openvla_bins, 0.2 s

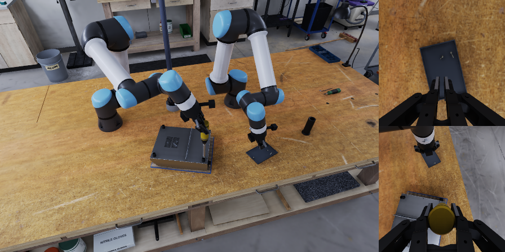R 67 4 1007, 50 61 62, 5 69 -72, 36. L 377 100 1231, 30 61 74, 31 67 -68, 8. Camera 999, -2 -73 -69

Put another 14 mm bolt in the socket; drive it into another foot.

128 128 128 128 128 128 78 140 126 133 125 139 170 27
